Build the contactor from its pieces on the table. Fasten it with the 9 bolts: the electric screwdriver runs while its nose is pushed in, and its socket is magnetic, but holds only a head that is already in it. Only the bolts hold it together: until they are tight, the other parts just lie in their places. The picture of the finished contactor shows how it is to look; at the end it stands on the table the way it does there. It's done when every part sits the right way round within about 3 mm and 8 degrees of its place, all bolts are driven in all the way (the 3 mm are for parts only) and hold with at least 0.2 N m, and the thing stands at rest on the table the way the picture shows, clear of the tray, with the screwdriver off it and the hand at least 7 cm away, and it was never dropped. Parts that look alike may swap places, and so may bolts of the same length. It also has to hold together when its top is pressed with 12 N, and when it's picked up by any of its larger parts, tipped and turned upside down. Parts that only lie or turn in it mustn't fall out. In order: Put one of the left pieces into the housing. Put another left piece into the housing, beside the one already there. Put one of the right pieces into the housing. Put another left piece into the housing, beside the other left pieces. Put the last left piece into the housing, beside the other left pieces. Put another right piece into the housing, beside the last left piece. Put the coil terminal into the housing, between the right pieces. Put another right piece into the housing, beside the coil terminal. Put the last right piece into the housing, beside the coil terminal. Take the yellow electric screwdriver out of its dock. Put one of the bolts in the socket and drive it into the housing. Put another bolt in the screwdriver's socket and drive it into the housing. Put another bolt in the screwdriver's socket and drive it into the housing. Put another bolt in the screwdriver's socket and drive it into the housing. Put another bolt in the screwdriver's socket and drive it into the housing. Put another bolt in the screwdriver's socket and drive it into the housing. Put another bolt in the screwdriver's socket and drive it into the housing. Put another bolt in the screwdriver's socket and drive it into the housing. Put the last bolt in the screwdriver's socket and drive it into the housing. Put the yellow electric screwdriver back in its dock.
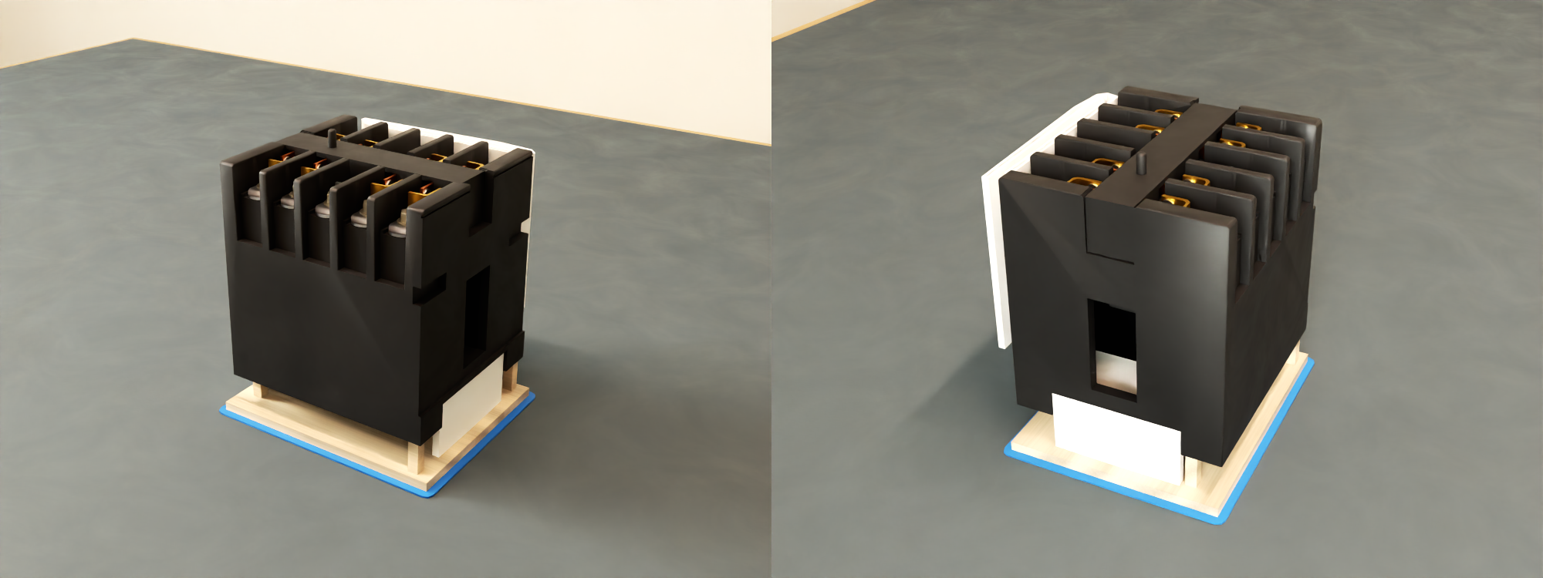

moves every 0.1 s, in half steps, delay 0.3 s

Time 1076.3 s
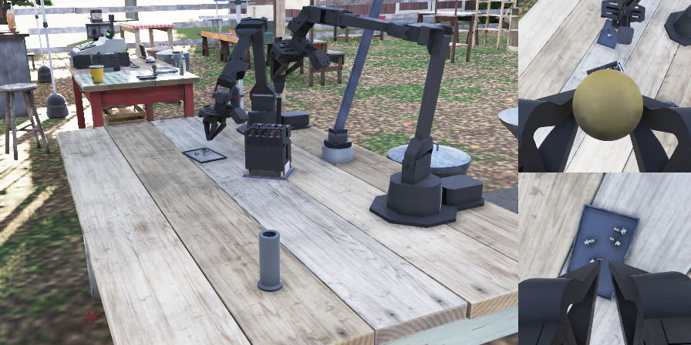C518 R454617695475597505574516566010 L511557637457585531556498583035

R454510490477614476500
R461512490482594479500
R467510490486574484500
R478502491490546491500
hold
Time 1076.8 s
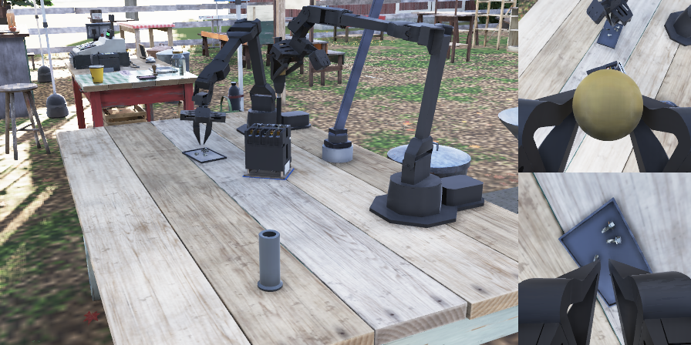C518 R446621696494600501599506488010 L511557637457585531556498583035

hold
hold
hold
hold
hold
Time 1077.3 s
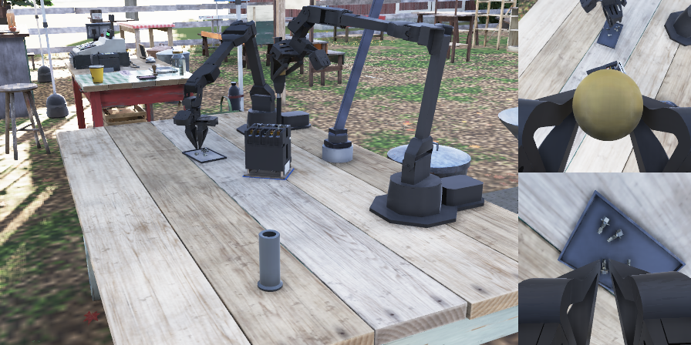C518 R444623696501600499593499463010 L511557637457585531556498583035

hold
hold
hold
hold
hold
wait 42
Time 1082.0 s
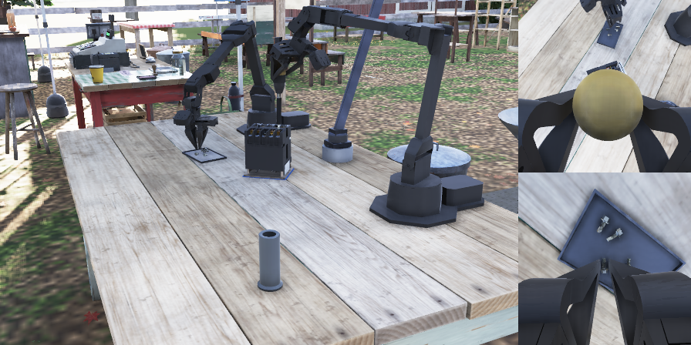C518 R444623696501600499593499463010 L511557637457585531556498583035

hold
hold
hold
hold
hold
hold
hold
hold
hold
hold
hold
hold
hold
hold
hold
hold
R493488492496502501500
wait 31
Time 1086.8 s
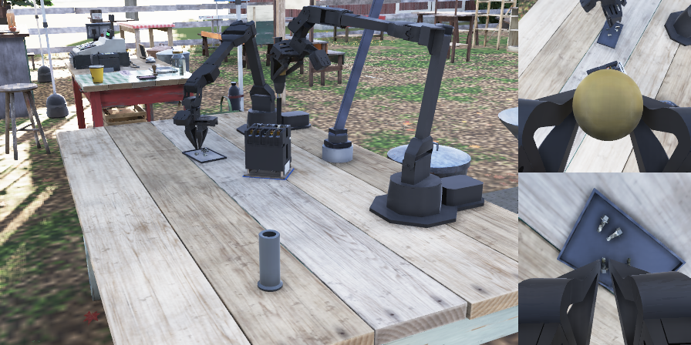C518 R444623695501600499593499463010 L511557637457585531556497583035

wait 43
L501470497
L503482501504502507500
L505496503502504506500
L505506503
L501506504501504504500
L499502504501504504500
L497498505501502502500
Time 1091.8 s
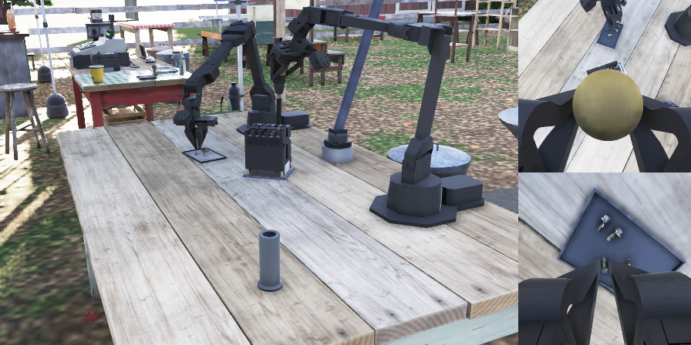C518 R444623695501600499593499463010 L511558637457585531556498583035

L496502506
L496502506500502500500
L496500506
L496502506
L495500504
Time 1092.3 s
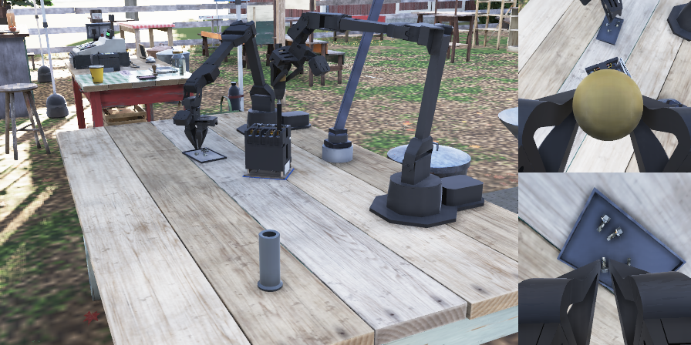C518 R444623695501600499593499463010 L511561637458586531557498582035

hold
hold
hold
hold
hold
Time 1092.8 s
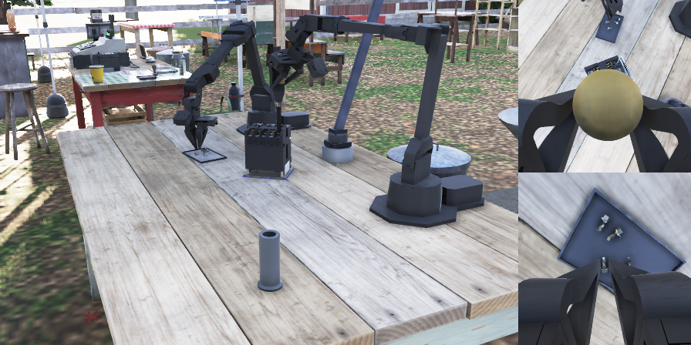C518 R444623695501600499593499463010 L511563638460586530558499582035

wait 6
L498486501
L500478500504502505500
L501472502504504507500
hold
L500470500504504507500
hold
L498470501504502507500
hold
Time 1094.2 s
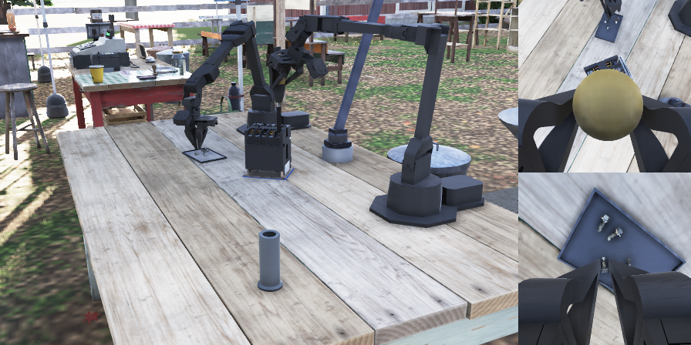C518 R444623695501600499593498463010 L511563638460586530559499581035

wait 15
L498472501504502507500
L498470501504504507500
L500472500503506508500
hold
hold
hold
hold
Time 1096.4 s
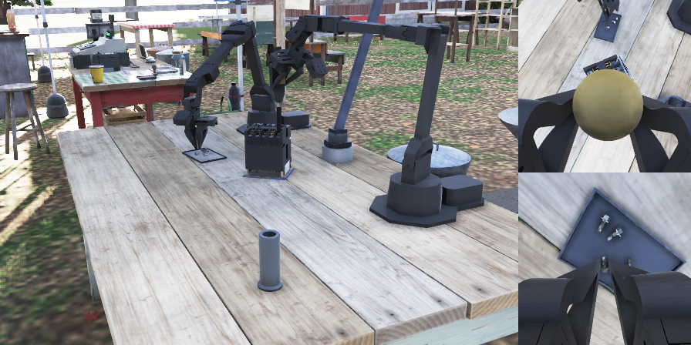C518 R444623695501600499593498463010 L511563638460587531561500579035

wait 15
L498476501
L499486503503500503500
L499494503503500501500
L499500503500500500500
L501504502499500498500
L502510499499500496500
L502512499
L502512499
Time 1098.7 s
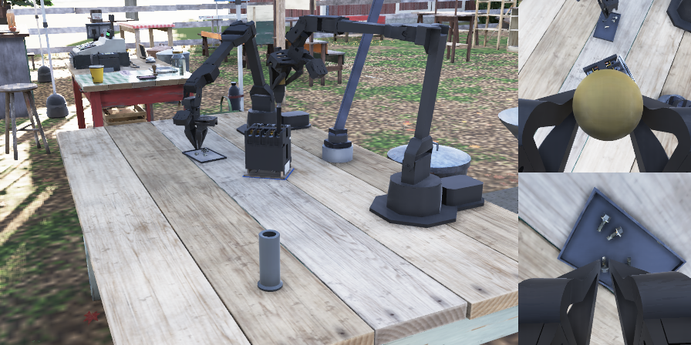C518 R444623695501600499593498463010 L511564638461587530562501579035

L502512499499500496500
hold
L504512499
hold
L504512499
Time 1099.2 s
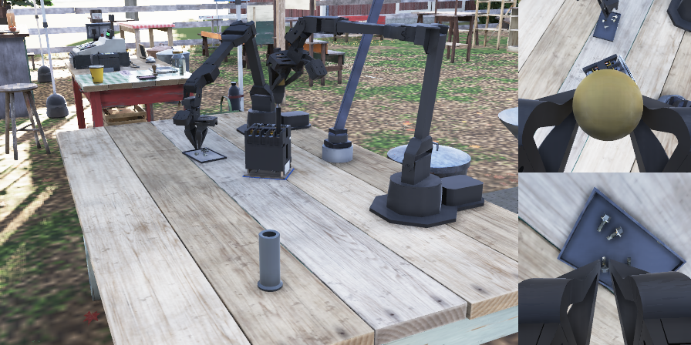C518 R444623695501600499593498463010 L511564638461587530562500579035

hold
hold
L504512499
hold
L504512499
